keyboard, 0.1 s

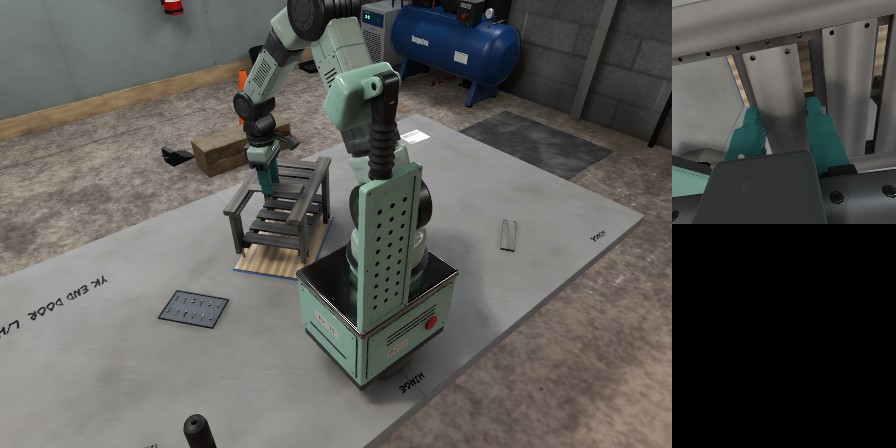R -182 656 1014, 7 100 -2, 23 0 97, 37. Camera 1644, -1 61 79, 100 2 0

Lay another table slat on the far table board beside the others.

> a1 f2 w1 x10
